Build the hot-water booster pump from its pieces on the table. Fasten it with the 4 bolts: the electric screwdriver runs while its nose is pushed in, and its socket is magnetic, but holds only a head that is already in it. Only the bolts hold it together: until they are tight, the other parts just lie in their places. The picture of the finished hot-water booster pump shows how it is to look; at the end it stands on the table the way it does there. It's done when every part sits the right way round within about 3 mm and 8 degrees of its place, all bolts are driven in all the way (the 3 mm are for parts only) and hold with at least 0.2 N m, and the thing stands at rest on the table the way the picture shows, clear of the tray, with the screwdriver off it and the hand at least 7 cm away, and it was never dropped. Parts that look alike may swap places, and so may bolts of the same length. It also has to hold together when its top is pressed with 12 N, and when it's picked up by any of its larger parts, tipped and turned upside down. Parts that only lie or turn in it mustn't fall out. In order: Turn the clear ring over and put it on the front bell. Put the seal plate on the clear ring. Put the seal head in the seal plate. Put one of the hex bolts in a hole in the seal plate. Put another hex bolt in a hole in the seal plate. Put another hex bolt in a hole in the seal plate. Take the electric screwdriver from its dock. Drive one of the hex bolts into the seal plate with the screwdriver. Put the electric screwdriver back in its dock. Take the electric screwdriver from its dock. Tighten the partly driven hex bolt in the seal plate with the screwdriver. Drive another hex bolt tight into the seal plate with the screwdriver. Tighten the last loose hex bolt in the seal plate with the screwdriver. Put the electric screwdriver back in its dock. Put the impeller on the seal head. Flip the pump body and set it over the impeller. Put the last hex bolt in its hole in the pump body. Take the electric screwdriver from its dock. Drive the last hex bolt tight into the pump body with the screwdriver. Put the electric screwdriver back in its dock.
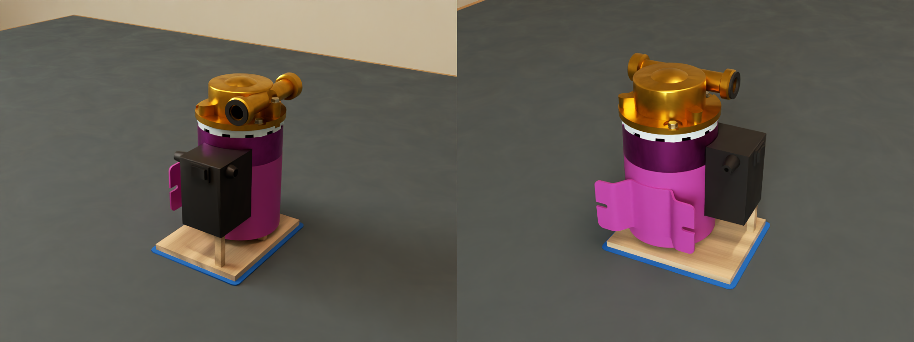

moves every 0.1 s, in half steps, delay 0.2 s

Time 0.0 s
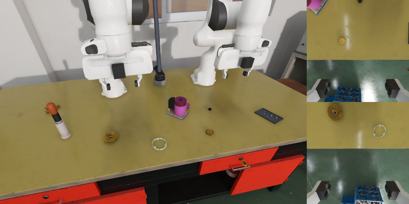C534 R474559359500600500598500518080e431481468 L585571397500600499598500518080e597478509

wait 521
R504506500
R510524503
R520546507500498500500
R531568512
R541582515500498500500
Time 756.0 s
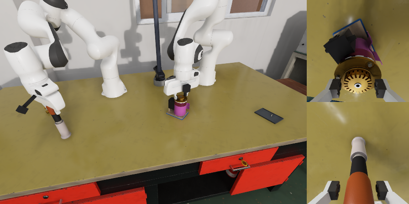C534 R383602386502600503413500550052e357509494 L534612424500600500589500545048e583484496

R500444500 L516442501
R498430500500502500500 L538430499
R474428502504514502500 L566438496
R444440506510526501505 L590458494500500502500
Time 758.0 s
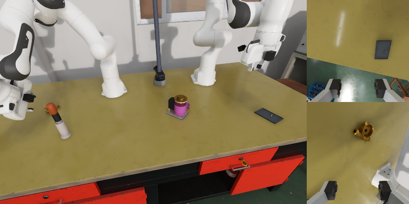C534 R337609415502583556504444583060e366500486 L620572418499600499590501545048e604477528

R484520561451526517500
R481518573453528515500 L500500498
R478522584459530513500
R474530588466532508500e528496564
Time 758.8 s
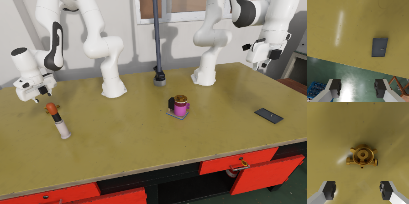C534 R329622443492600505549500587064e378493512 L622572418500600499589500545048e604477528

R504522500
hold
hold
hold
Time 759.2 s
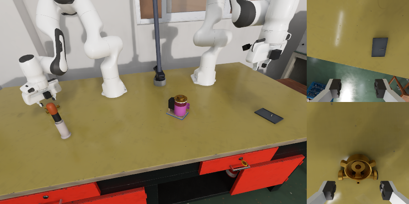C534 R329629445493600504552500586064e373496512 L622572418500600499589500545048e604477528

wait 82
R500502500
R500510500
R498524500
R498536500e473520488
R502540502e473518480
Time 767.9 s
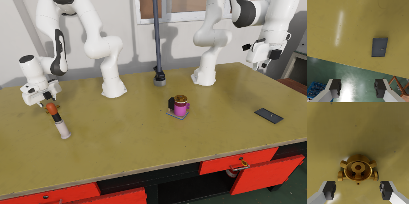C534 R329631445493600505552500586064e371497511 L622572418500600499589500545048e604477528

R502528502
R500512500
hold
hold
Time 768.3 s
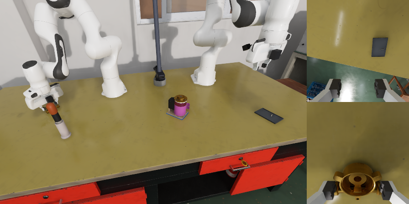C534 R329637446493600505552500586064e367500509 L622572418500600499589500545048e604477528

hold
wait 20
R500500500500500500492
hold
hold
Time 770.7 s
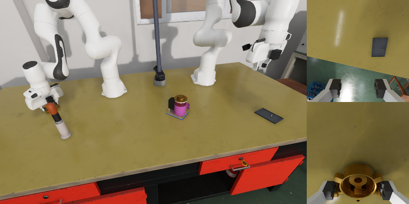C534 R329637446492600505552500586062e367500509 L622572418500600499589500545048e604477528

R500500500500500500492
hold
R500500500500500500492
hold
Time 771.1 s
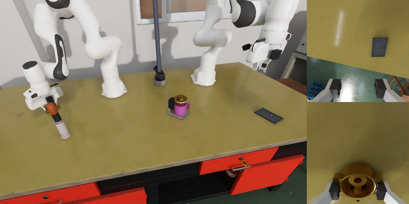C534 R329637446492600505552500586050e367500509 L622572418500600499589500545048e604477528

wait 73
R500492500 L494502496500506498500
R500474498500502500500 L481508487498524496500
R511454489502506502500 L466512476496540494506
R536440474508514503500 L454512467496548494500
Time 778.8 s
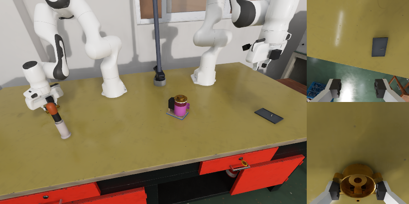C534 R329636446493600505552500585050e369498508 L621572417501600499591500541048e604477527

R564442462512520503500 L443510462496552498504
R583456454514522503500 L441508464498554504500
R593470454514522501500 L444502468497552508500
R597476455516522499500e555472448 L446500472495550512500
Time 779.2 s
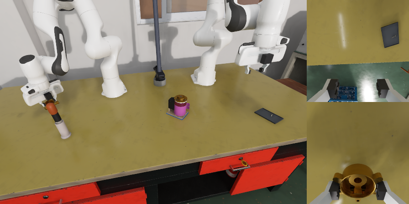C534 R339625440491599512562496578050e383487497 L610574410502600495600498504052e603477521

R597478457516524499500 L450494477493550518503
R600478459518524497500 L453488483492548525500
R600474463520526495500e528492476 L457484487488544527504
R600470467522528493500 L457482489484542529500
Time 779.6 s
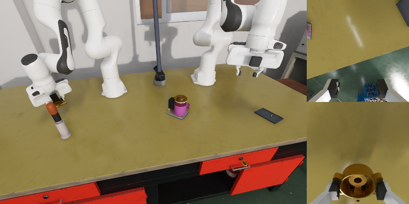C534 R360620430494597525575488565050e396481486 L599574404489599493594508466053e603477517

R600466469523528490500 L457480491480538529500
R603462477525530488500 L459476493474534530500
R601458483527530486500 L462476497468532530500
R602452489529532486500e509500481 L466476500462528529506
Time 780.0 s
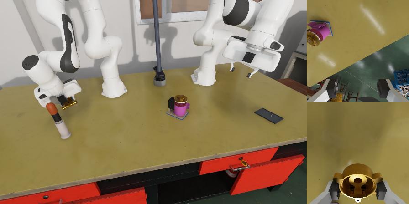C534 R381614424505591541586475544050e398481484 L589570402466593488575520437056e604477518

R602448493533532484500 L466478504460524527504
R600446497533532484500 L466476508457524523500e530502532
R598444501533532484500 L467476512455522521500
R600442501533532484500 L467478518455522521500
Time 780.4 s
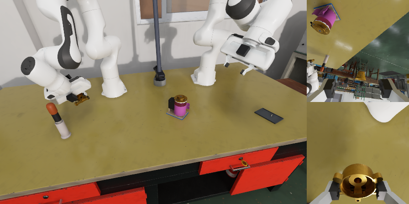C534 R403604422526579556590459516050e400481480 L581565402444578473555512418060e608477524

R602440501533532482500e499502492 L465484522455522519500
R600436501531532484500 L468484524453522517500
R596434500531532484500 L468482528455524517503
R598438499529532484500 L464482534457526519500
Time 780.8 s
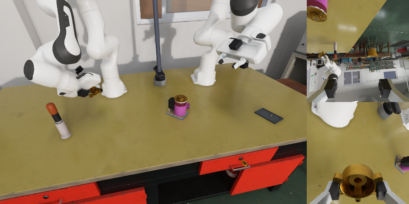C534 R425592423548560564585450483050e399481479 L574561406428557461540488409060e616479530

R600442501525532486500e475506522 L461484541457528523500
R598444503521532487500 L455484547460528525500
R596446504519532487500 L445484552466530528500
R598450499517530487500e472508524 L431484553472532532500
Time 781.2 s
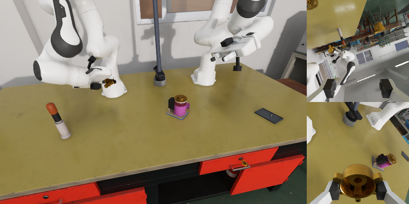C534 R447579423567542561573450454050e394482483 L566557414414532461526462411063e624481534

R600454495515528487500 L427486543480530531504
R602454493513528485500e481508511 L433490522488522525500
R600454491511528485500 L444496504495514516500
R602458489509524485500e492504497 L454500497499508508497
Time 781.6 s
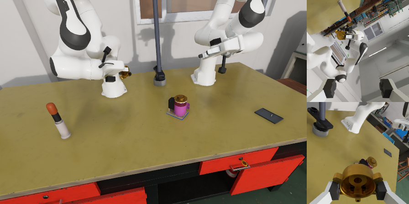C534 R468569423582528550557451434050e390484487 L551554424403506477517450415067e624481528

R603460487507524484500 L460502495
R609462487505522484500e516496475 L465502492
R609462487505522486500 L474502494
R607468489505520486500e542490467
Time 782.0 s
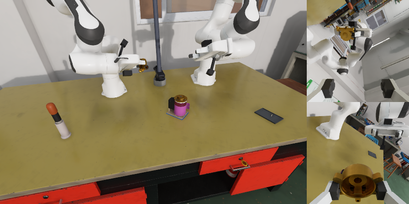C534 R491561421592516536539451422050e391483483 L541554423402500481516449415064e618479521

R602472489503520484500
R596480496503518484500e560488472 L500500500
R582486499503514486500
R558494504501508492500
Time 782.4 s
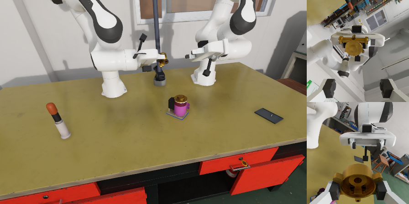C534 R514555418597505524523450416050e402481477 L539554423402500481516449415064e617479521

R534494504500506496500
R514496501
R504496500
hold
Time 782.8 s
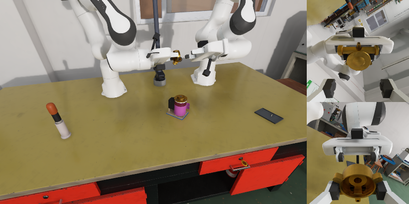C534 R525554419598500518516450415050e408480475 L539554423402500481516449415064e617479521

hold
hold
hold
hold
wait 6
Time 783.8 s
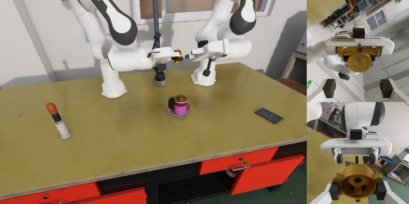C534 R525554419598500518515450415050e408480475 L539554423402500481516449415064e617479521

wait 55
L488498497
L459494489
L431492483500502500500
L435496488
L464498494
R500500500500500498500
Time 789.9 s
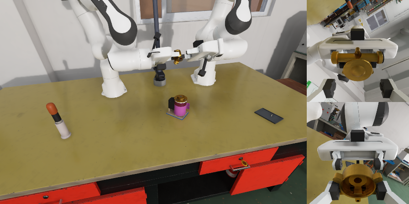C534 R525554419598500518515450415050e408480475 L529553420402500483515449415064e610478516

L500500500
hold
hold
hold
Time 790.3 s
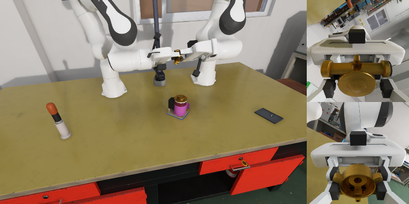C534 R525554419598500518515450415050e408480475 L526553420402500482515449415064e609478516

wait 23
L500500500500500500492
hold
hold
L500500500500500500492
hold
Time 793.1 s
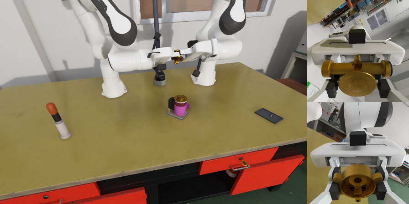C534 R525554419598500518515450415050e409480475 L526553420402500482515449415056e609478516

L500500500500500500492
hold
hold
hold
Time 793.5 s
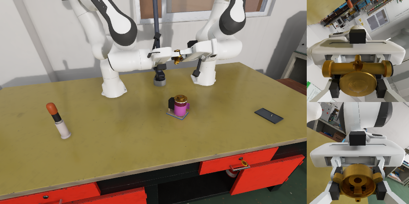C534 R525554419598500518515450415050e409480475 L526553420402500482515449415050e609478516

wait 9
R500500500500500500515
hold
hold
hold
L500498500
hold
hold
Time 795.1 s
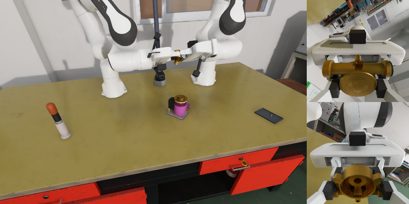C534 R525554419598500518515450415065e408480475 L526553420402500482515449415050e609478516

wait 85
R498500500
R484500499
R468500496e472504508
R447498491
R433498488500498502500
R420502477499492512500e451510521
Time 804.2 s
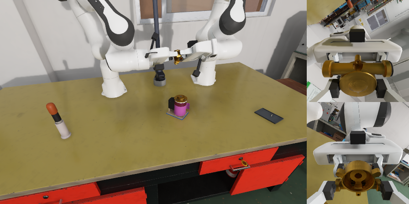C534 R520554419598500517515450415065e402481476 L526553420402500482515449415050e609478516

R418510465495486522500 L500502500500502498500
R418518449494480530500e507496512 L502516504501516486500
R420524439494476534500 L505530508500530474500
R424530441493472541500e563484484 L507538510496538470500
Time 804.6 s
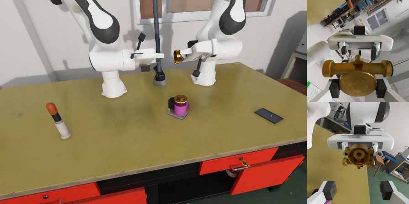C534 R503555413596511524526451417065e396482480 L526554420401502484512449415050e608478515

R428532445489470543500 L507540510492540468500
R435530452487470543500 L509538509486540469500
R439526460483470541500 L509536507482540469500
R444526466479470540500 L509532507478538469500
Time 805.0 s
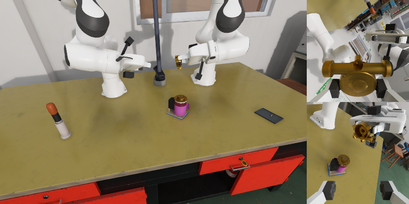C534 R487561400582540541556458428065e410479476 L528562422404525511477447418050e601478509

R444526470475472540500 L509530507476538470500
R444524474470474538500e508498503 L508526505474536472500
R446520476466476536500 L506526504474536470500
R447516480464476536500 L506524504472534470500
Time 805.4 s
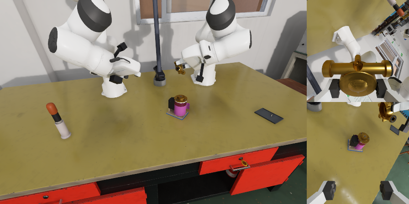C534 R474567393557568546580468449065e417479474 L530569423419550531443444440050e595479506

R443514482462478537500 L506524506472534470500
R437514482460480535500e454502529 L506522506474534470500
R428514479460480533500 L508522501474532468500
R420510477460480531500 L508524501472534468500
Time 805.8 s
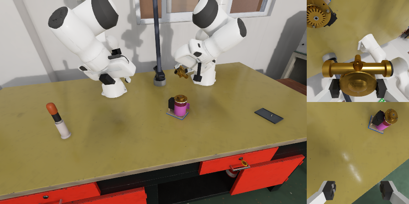C534 R462571389529590532593480471065e408479479 L532574424442572537419450469050e593479506

R416504478462482529500e459504541 L506526504472536470500
R429500485468486524500 L504528504474536472500
R451500493477488518500 L506530504474538474500
R476500498487492509500 L506534504472540476500
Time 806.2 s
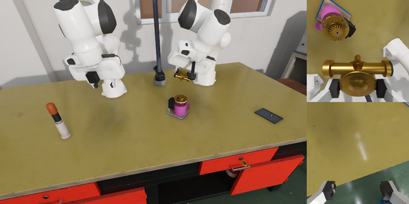C534 R444572385506599508599495487065e400480486 L533580425470590532405468501050e591479507

R492500499494498504500 L504538504473540480500
L504544504471540486500
L502552504469542490500
L502556504472538494500
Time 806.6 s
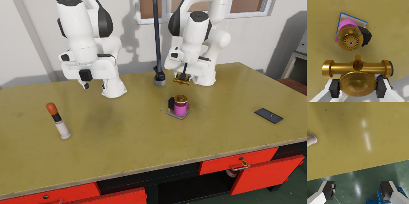C534 R440572384500600500600500492065e398480489 L534587425494598519407487534050e589479507

L502556504476530498500
L500546500486516501500
L498532500494506502500
L498516500
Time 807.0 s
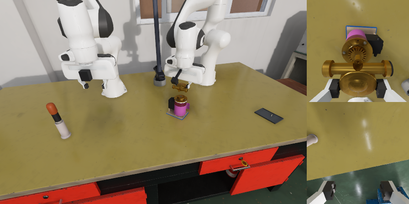C534 R440572384500600500600500492065e398480489 L535599426500600501419500558050e585480506

L500504500
hold
hold
hold
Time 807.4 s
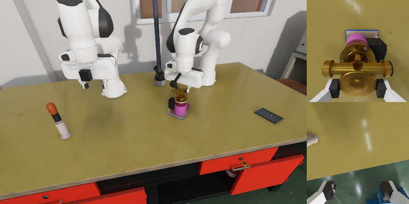C534 R440572384500600500600500492065e398480489 L535602425499600499419500559050e584480505

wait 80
L500506500
L500522498
L500536498498500500500
L500532498
L502516500498500502500
